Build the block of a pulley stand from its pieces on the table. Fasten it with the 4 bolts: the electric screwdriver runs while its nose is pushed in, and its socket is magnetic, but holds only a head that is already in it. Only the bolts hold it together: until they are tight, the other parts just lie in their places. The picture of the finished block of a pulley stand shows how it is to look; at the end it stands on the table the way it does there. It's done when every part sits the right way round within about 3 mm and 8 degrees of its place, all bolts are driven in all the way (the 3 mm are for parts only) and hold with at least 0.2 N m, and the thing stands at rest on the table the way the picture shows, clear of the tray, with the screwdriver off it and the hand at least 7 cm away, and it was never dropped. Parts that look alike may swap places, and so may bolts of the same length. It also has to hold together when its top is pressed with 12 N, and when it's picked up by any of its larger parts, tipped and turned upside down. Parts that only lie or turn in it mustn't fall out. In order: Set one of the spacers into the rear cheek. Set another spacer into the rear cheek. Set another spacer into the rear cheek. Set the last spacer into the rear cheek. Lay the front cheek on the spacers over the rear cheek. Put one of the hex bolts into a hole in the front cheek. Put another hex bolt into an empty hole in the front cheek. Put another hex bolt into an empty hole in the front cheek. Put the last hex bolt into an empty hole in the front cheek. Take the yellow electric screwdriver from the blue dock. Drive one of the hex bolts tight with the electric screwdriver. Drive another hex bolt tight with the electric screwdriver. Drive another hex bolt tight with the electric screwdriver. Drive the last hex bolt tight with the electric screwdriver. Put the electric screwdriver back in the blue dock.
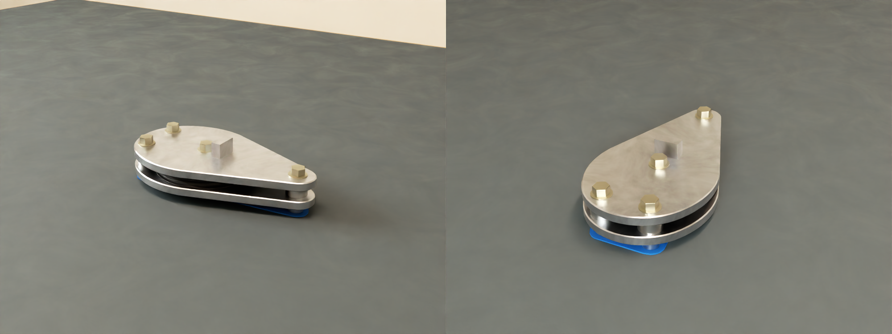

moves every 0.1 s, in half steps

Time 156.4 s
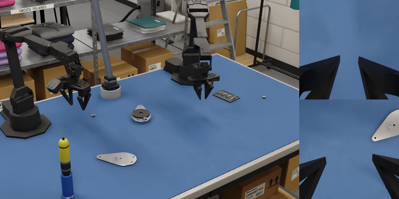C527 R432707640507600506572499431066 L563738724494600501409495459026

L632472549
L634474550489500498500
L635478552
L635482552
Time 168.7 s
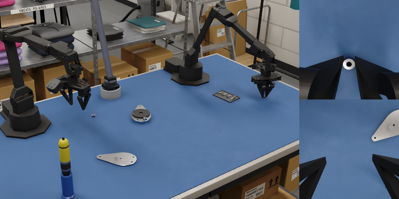C527 R432707640508600506572498431066 L644752759495600496408494461015

L435386476494500491500
L402404475495500495500
L379430474
L368448470
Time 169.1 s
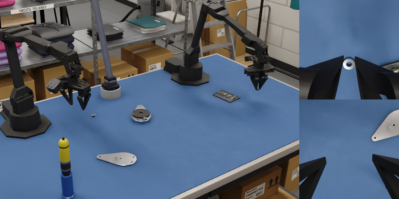C527 R432707640508600506572498431066 L634741757496600496408495460015

L364464469495502497500
L362472467
L362476467495502497500
L359478466
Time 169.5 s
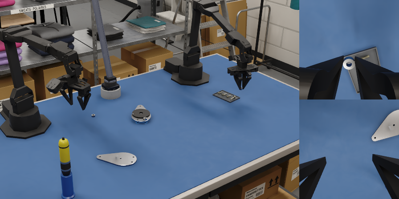C527 R432707640508600506572498431066 L613739753495600497409494460015

L359478466495502497500
L362478467495502497500
L362478467495502497500
L364480467496502499500
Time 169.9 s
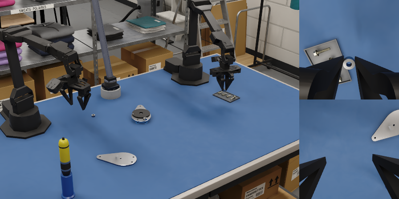C527 R432707640508600506572498431066 L591739748494600498409494459015

L362482467496504499500
L360484470498504498500
L360486470498504498500
L360488472500504500500
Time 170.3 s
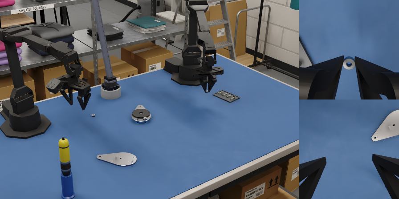C527 R432707640508600506572498431066 L570739744494600500409495459015

L360490472500504500500
L360494472502502500500
L360496470502502500500
L360494468
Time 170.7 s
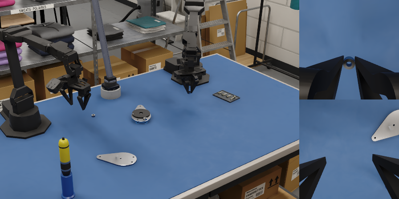C527 R432707640508600506572498431066 L546738740494600501409495459015

L361492465500504500500
L362492467500504500500
L362492469
L360492472500504500500
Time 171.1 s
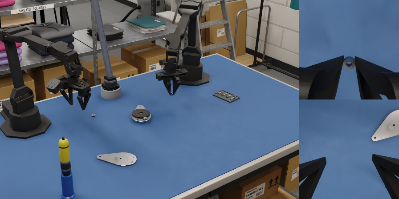C527 R432707640508600506572498431066 L525738735495600502409496460015

L358492470
L358494468
L364506469500502500500
L379520472
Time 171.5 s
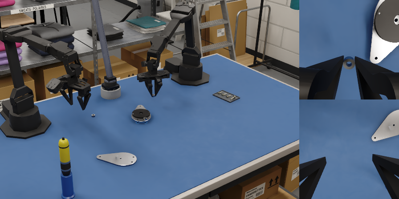C527 R432707640508600506572498431066 L504738731495600503408497460015

L407536478
L435544484
L460536486
L477522487
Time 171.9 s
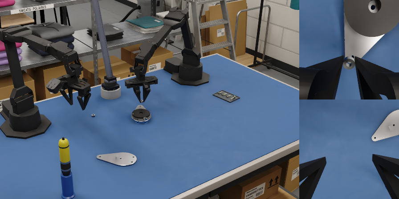C527 R432707640508600506572498431066 L492746729496600504408498461015

hold
L490498490495500503500
hold
hold
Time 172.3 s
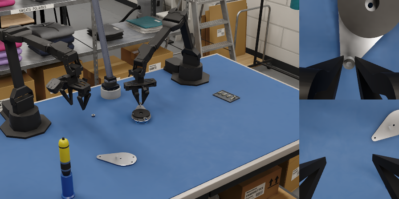C527 R432707640508600506572498431066 L491747728496600504408497461015

hold
L495492495
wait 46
L498498498
L498504500
L499506504
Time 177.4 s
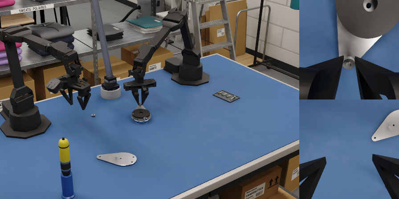C527 R432707640508600506572498431066 L491748728495600503408497461015

L499506504
L497504503
L496502501
hold
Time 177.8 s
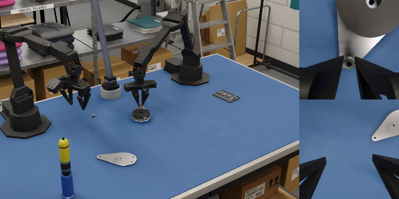C527 R432707640508600506572498431066 L491749729495600503408497461015

L498502500
hold
hold
hold
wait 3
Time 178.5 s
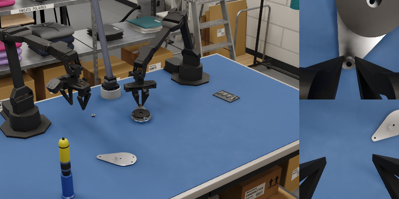C527 R432707640508600506572498431066 L491750729495600503408497461015

hold
hold
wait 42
L498498500500500500514
L498498500500500500511
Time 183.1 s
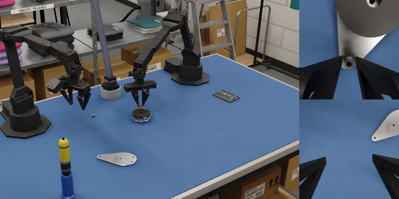C527 R432707640508600506572498431066 L491750729495600503408496461019

hold
hold
hold
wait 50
R493490497 L495476495495500503500
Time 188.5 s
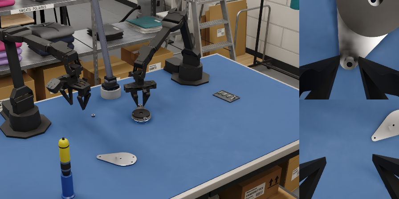C527 R432706640508600506572498431066 L491750729495600503408497461026

R480492492497502495500 L492452490491500506500
R459502481497508495500 L491434488490502508500
R435512467495516495500 L492416490490506508500
R416520455495526495500 L507398494490516510500
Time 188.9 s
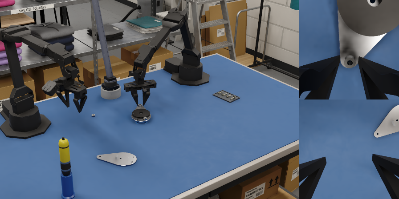C527 R428708638508600506571499430066 L491749729495600503408497461026

R402526448493534495500 L530390504490526510500
R395530441493538497500 L556394512490534510500
R390532438494542499460 L579408523490540510500
R388534437496546501500 L593426531490542510500
